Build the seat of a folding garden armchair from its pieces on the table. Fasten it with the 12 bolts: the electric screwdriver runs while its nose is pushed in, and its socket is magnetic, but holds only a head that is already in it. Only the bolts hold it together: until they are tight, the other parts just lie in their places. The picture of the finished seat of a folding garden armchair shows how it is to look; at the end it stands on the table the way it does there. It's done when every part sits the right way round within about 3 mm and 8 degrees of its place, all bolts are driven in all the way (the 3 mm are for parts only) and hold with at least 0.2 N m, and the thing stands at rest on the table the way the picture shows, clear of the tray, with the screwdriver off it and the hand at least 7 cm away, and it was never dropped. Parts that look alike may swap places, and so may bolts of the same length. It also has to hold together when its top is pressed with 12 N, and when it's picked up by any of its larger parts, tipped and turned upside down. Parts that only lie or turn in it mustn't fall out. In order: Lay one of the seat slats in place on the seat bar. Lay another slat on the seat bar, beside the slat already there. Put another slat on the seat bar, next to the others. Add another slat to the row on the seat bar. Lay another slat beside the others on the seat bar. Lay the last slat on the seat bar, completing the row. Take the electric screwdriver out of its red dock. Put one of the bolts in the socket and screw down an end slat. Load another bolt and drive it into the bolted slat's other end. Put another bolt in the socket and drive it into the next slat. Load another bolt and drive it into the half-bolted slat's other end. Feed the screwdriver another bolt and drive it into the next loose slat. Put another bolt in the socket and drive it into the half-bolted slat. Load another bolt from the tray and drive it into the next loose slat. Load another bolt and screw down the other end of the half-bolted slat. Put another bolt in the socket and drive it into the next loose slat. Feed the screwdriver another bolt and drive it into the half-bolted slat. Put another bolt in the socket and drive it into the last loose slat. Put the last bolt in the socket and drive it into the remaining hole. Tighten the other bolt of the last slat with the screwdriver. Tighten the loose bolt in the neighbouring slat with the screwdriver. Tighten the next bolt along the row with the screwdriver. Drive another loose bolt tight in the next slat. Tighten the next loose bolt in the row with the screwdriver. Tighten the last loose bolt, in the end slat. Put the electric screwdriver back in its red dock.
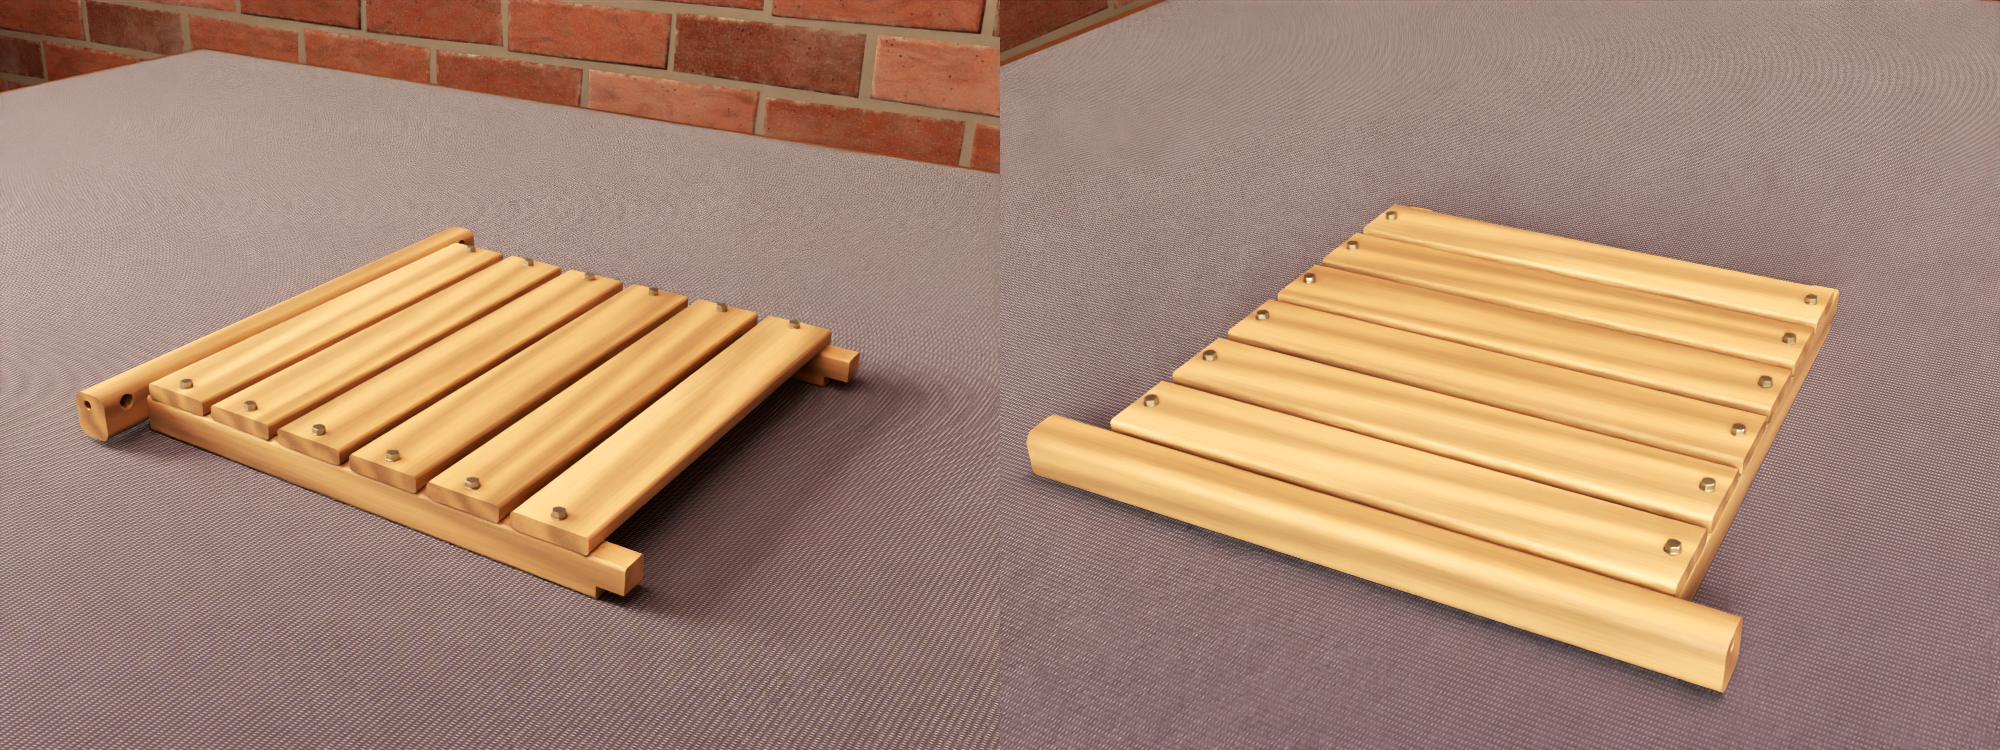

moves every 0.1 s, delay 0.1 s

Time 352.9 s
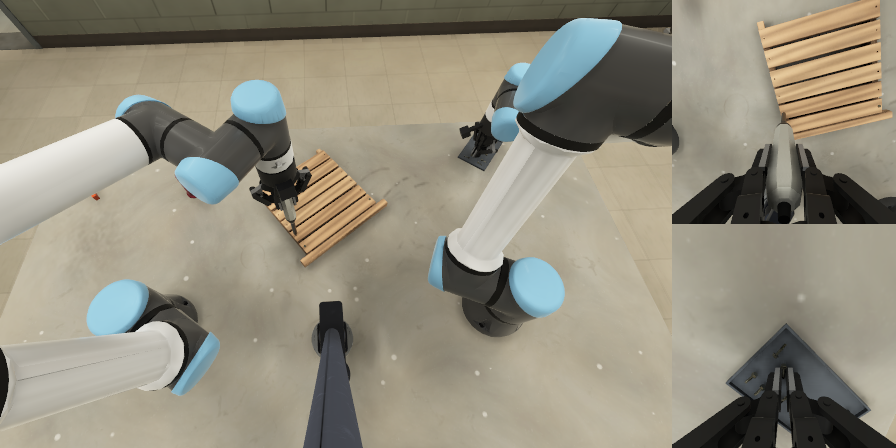C563 R618706418500600500486500599005 L472658345501600500591499541027

hold
hold
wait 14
L500500500
hold
L499500500
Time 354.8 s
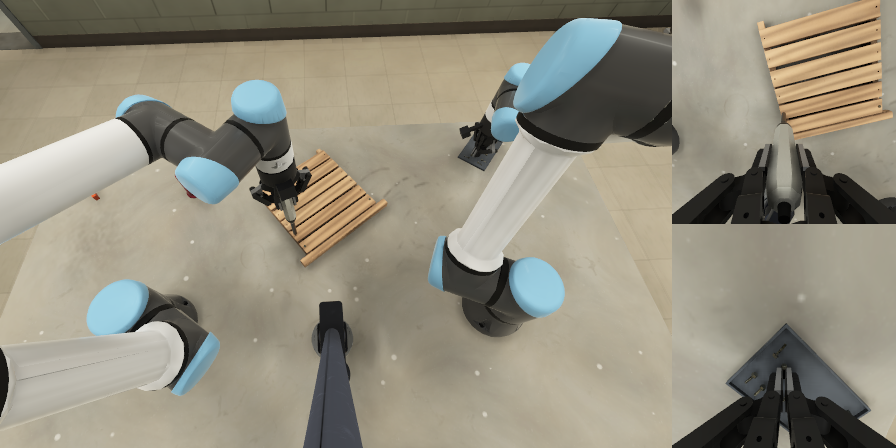C563 R618706418500600500486500599002 L472658345501600500591499541027

L499500501
L499500501
L499500500
L499500499
L500500498
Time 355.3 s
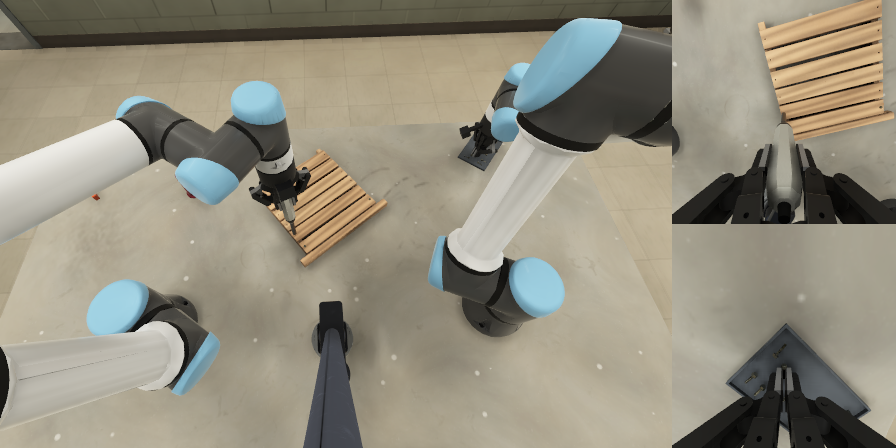C563 R618706418500600500486500599002 L471659345500600500591500541027

L501500498
L501500499
L501501500
L501501500
L501500500
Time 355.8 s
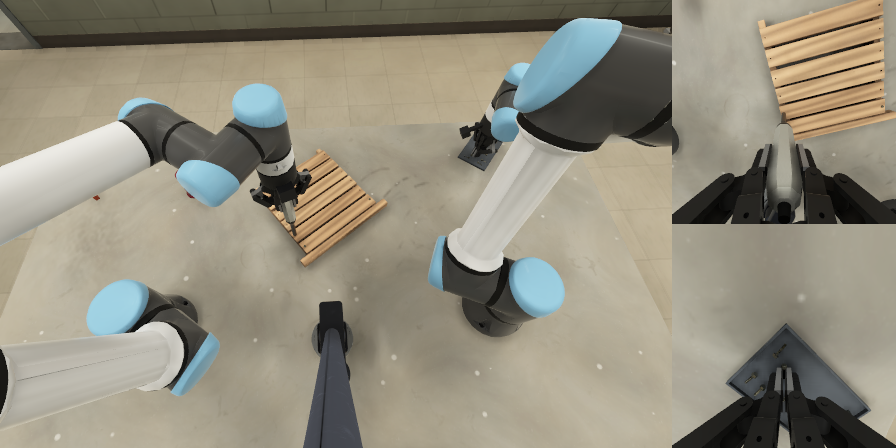C563 R618706418500600500486500599002 L472659345500600500591500541027

L502500501
hold
L500501502
hold
L499501502
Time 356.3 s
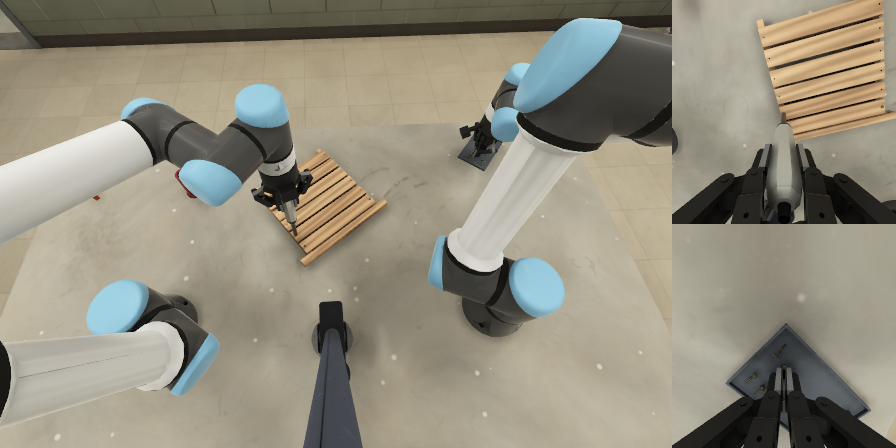C563 R618706418500600500486500599002 L472660345500600500591500541027

hold
L499500501
L499500500
L498501499
hold
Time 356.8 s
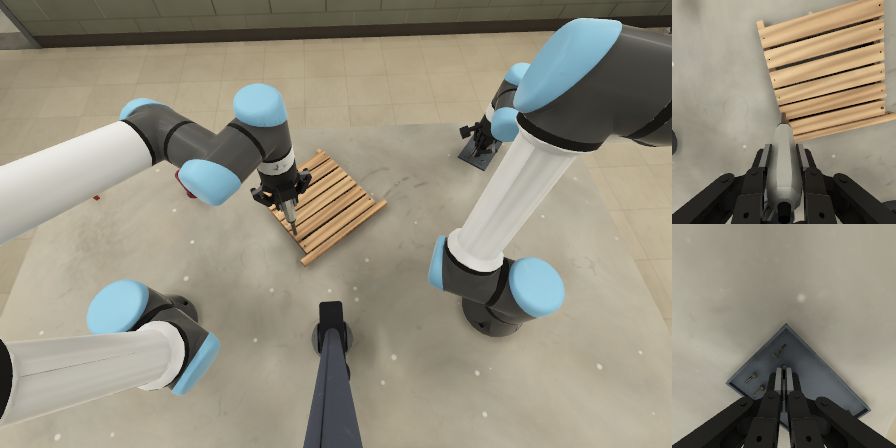C563 R618706418500600500486500599002 L472660346501600500591499541027

L499500499
L500500499
L502500499
hold
hold
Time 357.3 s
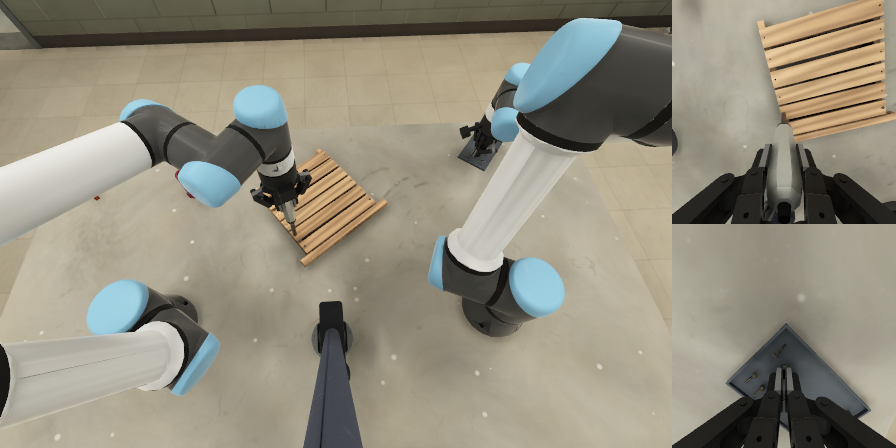C563 R618706418500600500486500599002 L472660345500600500591500541027

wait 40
R500499500
R500498500
R501492500
R500484499
R497475498
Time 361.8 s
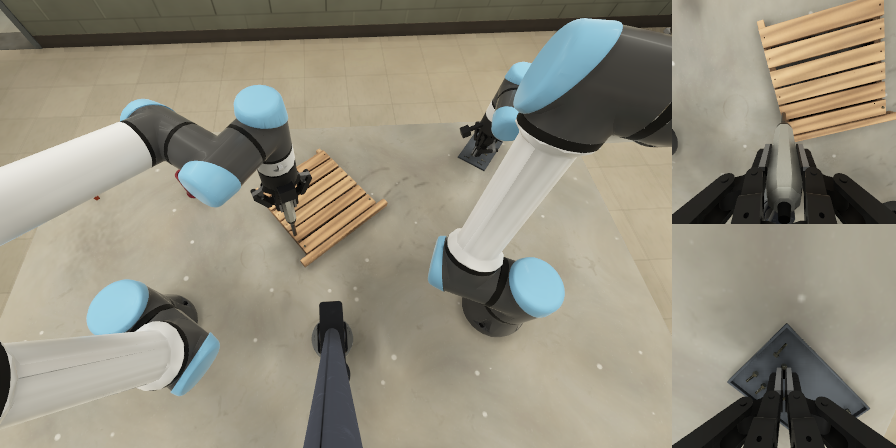C563 R618705418500600500486500599002 L472660345500600500591500541027

R492470496 L500501500
R484470491500499502500
R474473485500498505500 L499502500
R466478480500497508500 L499502499
R461484477499496509500 L499501498
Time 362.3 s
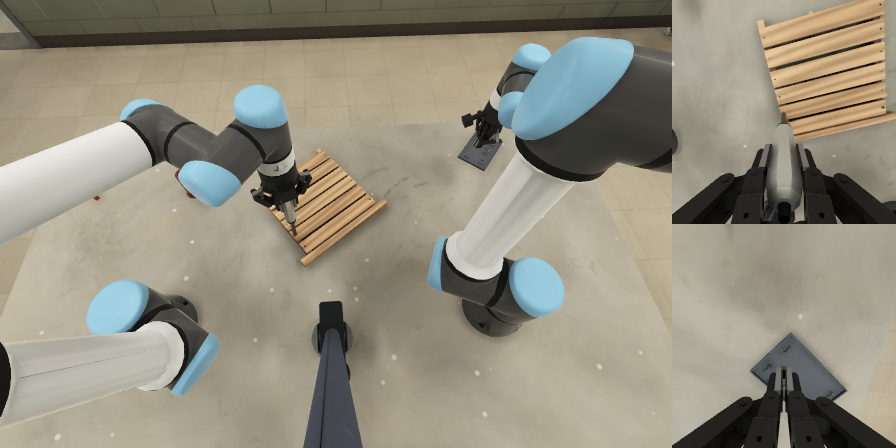C563 R612692415498600501485498599002 L472660345500600500591500541027

R458488477499496510500 L501501498
R456492476499496511500 L502501499
R457494476499496511500 L502501501
R456496476499496512500 L501501502
R456497476498496512500 L499501502
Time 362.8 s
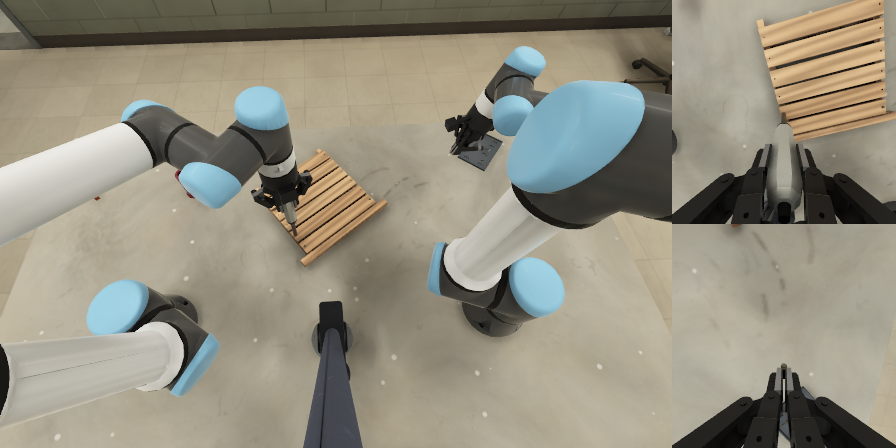C563 R590684403482598500479496598002 L472660345500600501591500541027

R456498475498496511500 L497501502
R456499474497496511500 L497501500
R456500475497496511500 L498501497
R456501475497496511500 L501501496
R456502476497496511500 L503501497
